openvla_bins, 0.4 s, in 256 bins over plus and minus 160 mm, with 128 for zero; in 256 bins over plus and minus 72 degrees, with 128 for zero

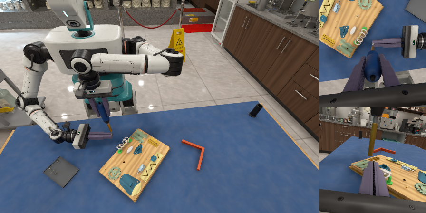R -268 157 773, 99 2 13, 8 73 -68, 2. L -254 31 650, -2 68 74, -99 10 -13, 32. Base. Camera 768, 2 -68 -73

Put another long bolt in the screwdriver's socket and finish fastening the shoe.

128 128 128 128 128 128 0 128 131 127 128 128 128 45 128 128 128
